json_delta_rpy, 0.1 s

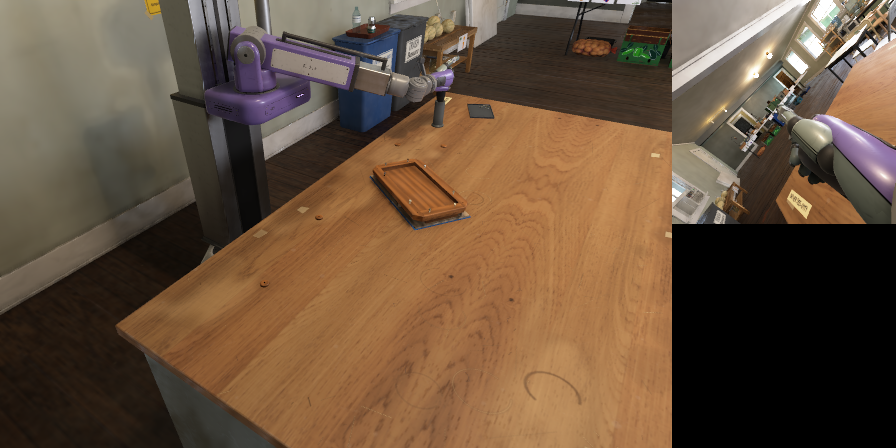R 510 525 203, -52 86 -1, 86 52 0, 0, tips 64 96 79, 22 37 75, 5 36 77, -11 36 79, -28 47 84. Base. Camera 1160 -1100 698, -47 67 -58, 82 57 -2

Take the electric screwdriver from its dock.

{"arm": {"position": {"x": 0.0, "y": -0.3, "z": 18.1}, "middle": {"middle_x": -0.1, "middle_y": -1.0, "middle_z": -0.7}, "ring": {"ring_x": 0.0, "ring_y": -1.0, "ring_z": -0.9}}}
